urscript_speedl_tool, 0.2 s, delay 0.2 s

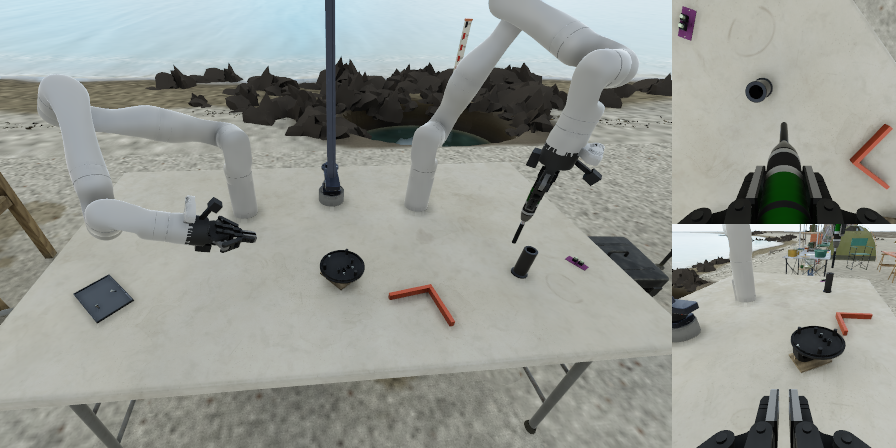R -226 570 659, 86 41 32, 35 0 -94, 8. L 516 457 692, -4 100 2, -60 -1 -80, 30. Camera 741, 1 62 78, 100 -2 0

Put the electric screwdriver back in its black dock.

speedl(in_tool([0.000, 0.000, 0.000, 0.00, 0.00, 0.00]), a=5) # right
rq_move(228) # right
speedl(in_tool([0.090, -0.065, 0.073, 0.00, 0.01, -0.32]), a=5) # left
rq_move(255) # left
